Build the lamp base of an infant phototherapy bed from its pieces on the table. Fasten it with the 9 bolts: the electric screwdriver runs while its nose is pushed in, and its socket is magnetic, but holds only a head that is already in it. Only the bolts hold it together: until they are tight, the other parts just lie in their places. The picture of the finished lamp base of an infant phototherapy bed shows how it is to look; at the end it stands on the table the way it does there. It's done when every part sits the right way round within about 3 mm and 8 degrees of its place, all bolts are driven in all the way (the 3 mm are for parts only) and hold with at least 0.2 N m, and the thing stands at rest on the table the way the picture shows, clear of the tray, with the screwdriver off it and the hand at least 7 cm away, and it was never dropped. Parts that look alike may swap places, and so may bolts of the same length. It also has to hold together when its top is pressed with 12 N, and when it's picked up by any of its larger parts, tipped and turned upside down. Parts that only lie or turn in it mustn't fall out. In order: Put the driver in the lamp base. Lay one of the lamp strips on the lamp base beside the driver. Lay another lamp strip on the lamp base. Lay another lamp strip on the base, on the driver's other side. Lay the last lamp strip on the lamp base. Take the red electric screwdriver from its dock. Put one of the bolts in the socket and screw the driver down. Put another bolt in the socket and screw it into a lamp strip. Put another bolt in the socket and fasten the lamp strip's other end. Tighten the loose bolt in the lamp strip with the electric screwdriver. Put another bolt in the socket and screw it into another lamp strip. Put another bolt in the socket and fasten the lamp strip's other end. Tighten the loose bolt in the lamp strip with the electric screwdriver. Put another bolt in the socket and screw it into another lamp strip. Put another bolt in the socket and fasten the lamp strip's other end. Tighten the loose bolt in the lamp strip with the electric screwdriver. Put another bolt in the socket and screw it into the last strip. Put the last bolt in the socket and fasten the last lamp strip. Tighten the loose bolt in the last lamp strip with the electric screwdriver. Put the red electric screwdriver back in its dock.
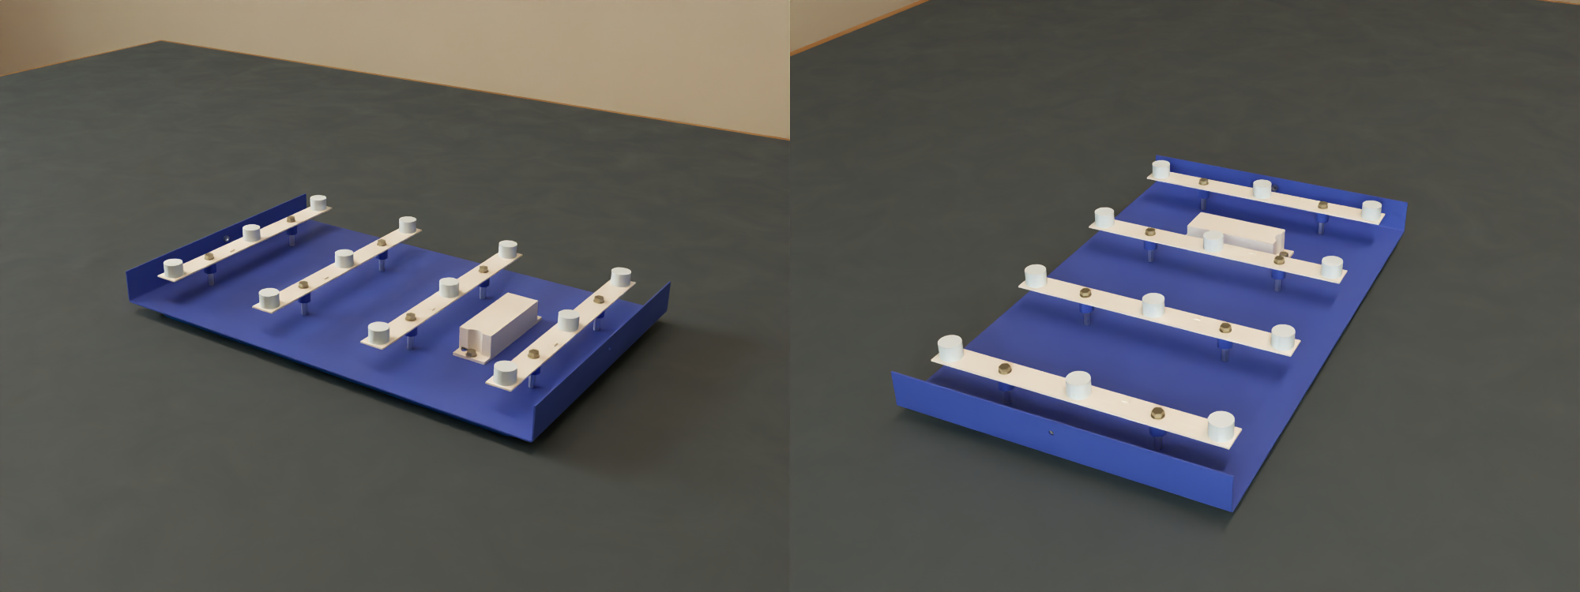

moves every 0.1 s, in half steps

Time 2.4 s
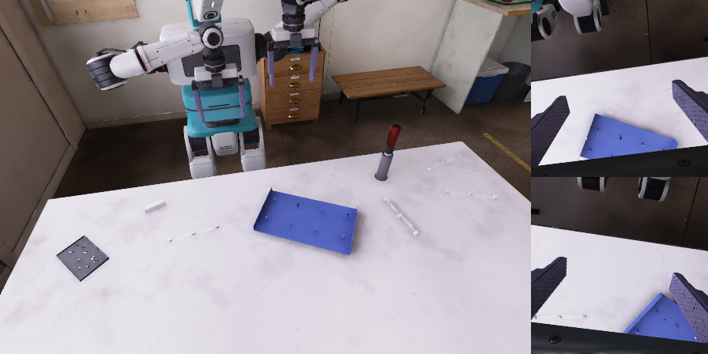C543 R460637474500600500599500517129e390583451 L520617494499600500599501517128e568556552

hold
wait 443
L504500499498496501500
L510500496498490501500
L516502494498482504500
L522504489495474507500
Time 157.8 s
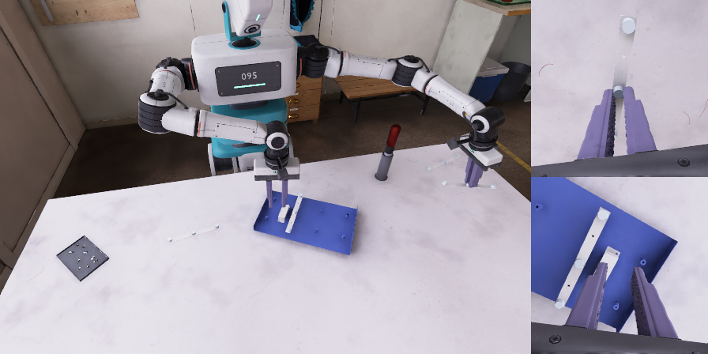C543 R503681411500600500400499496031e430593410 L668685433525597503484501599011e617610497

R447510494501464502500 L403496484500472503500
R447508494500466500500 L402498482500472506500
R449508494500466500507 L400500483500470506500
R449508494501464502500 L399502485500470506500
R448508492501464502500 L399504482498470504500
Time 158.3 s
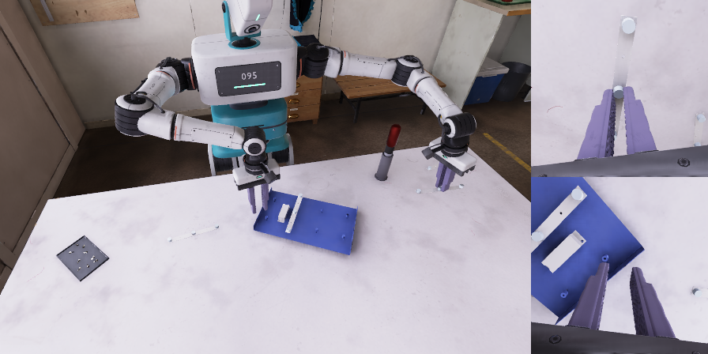C543 R488684409499600500408499462028e416594410 L641684428520598508458501591011e617611497

R445506492500466500500 L399504482500470503500
R447506494500466500500 L400506483501472504500e494506468
R448508492500464500500 L402504482500472503500
R447508491501464502500 L402500482501470502500
R445508492501466502500e454496514 L399498482501470502500
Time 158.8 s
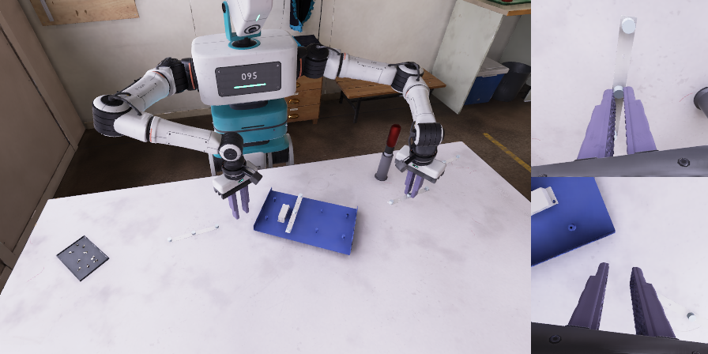C543 R473686407499600500426500432028e402595412 L613685423516598513434501575011e615614488

R445508492500466500500 L399498482501470502500
R447506494500464500500 L401498480501470502500
R445506492500464500500 L402498479501470502500
R445508489500466500500 L402498482501470502500
R447508491501466502500 L399496482501470502500
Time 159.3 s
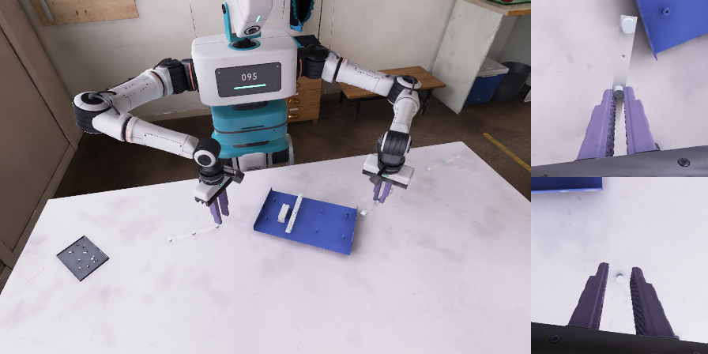C543 R458688404500600500453500412028e388595417 L586684417511598518415499553011e609619474

R448508492500464503500 L399496482502470499500e464506444
R450508491498464501500 L402498482503472497500e462492441
R448508492500464500500 L402500482503472500500
R447508494501464502500 L403500484503470500500e458490443
R451506492500466500500 L406500484503470500500
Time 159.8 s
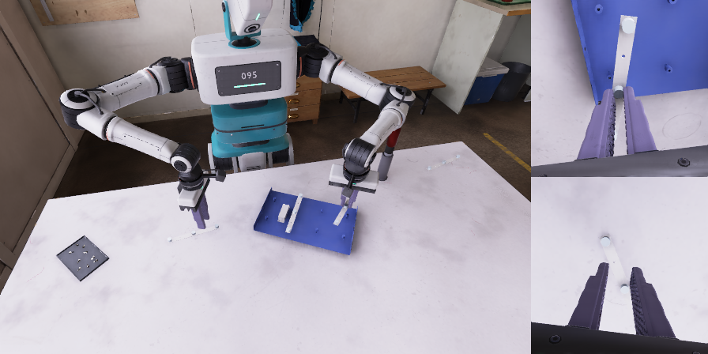C543 R443690402499600500486499401028e377596424 L558684412506597524404499527011e598618457

R455504494500470500500 L412502481502472499500
R464502495500476500500 L424508486502478499500
R473502497500484500500 L444516491502484499500
R485502498500490500500 L465520493501490502500
L485518498498494501500
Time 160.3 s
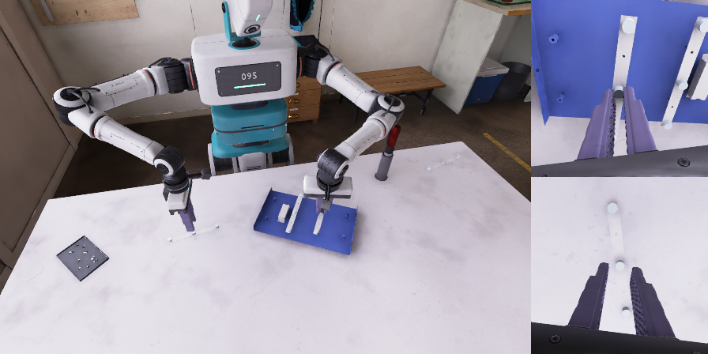C543 R434691400500600499507499400028e370597429 L540687408502596527400500509011e587621448

L497512500
L500506500500500500500
hold
hold
hold
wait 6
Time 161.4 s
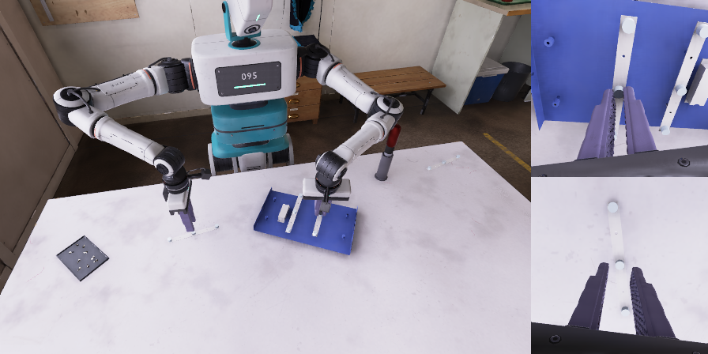C543 R434691400500600500507500400028e370597429 L539688408502596526400500507011e587621448

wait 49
L500504500
L500508500
L500510500
L500514500
L500514500
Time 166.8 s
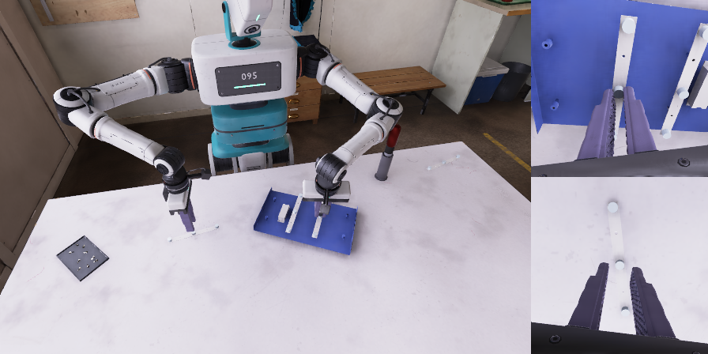C543 R434691400500600500507500400028e370597429 L539691408502596526400500507011e587622448

L500512500
L500508500
L500504500
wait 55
L499504498500500500514
hold
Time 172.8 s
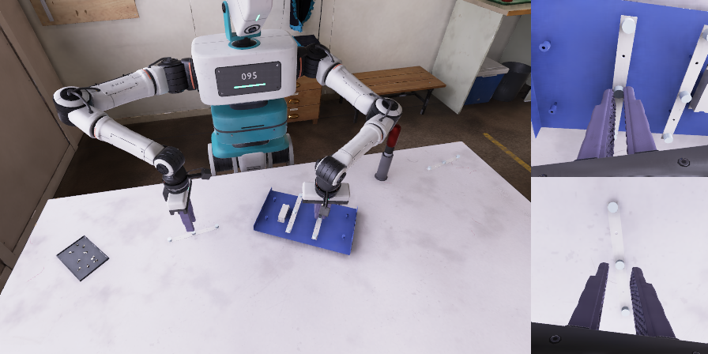C543 R434691400500600500507500400028e370597429 L539692408502596526400500507011e587623448

hold
hold
hold
hold
hold
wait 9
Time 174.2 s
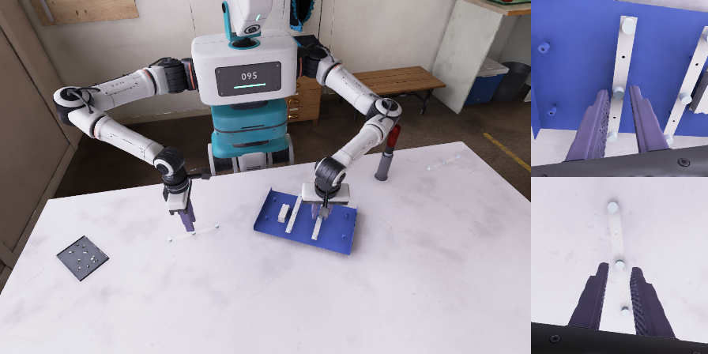C543 R434691400500600500507500400028e370597429 L539693408502596526400500507025e587623448

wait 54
R500504500 L500494500
R500510500 L498486501
R500518500 L500474500
R499526498e509504492 L502462499
R499530498 L503458500
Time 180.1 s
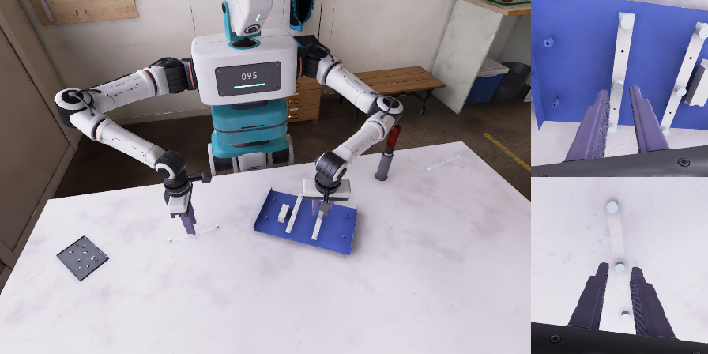C543 R434694400500600500507500400028e371598428 L539688408502597526400500507025e587621447

R499528498 L501460502e506472498
R500522500 L500466500
R500516500 L500476500e502474496
R500510500 L500488500
hold
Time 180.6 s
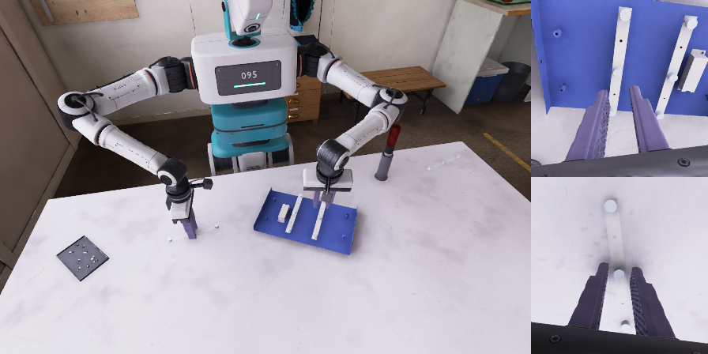C543 R434700400500600500507500400028e372600427 L539679408502597526400500508025e588614447

R500502500 L500500500
R500502500500500500473
hold
hold
hold
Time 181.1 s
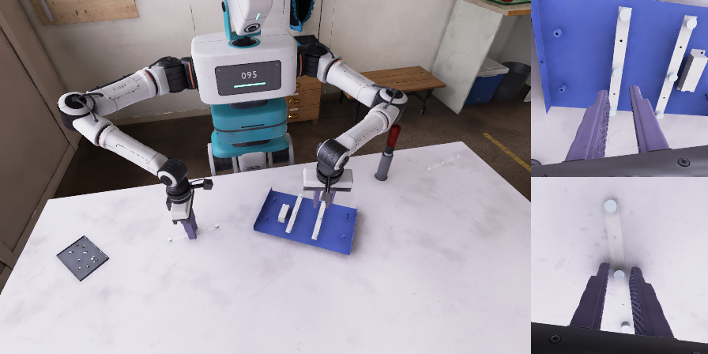C543 R434701400500600500507500400015e372600427 L539679408502596526400500508025e588614447

hold
hold
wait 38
R500498500 L503498500
R500490500 L513494502499496498500
R500480500 L527488503496492498504
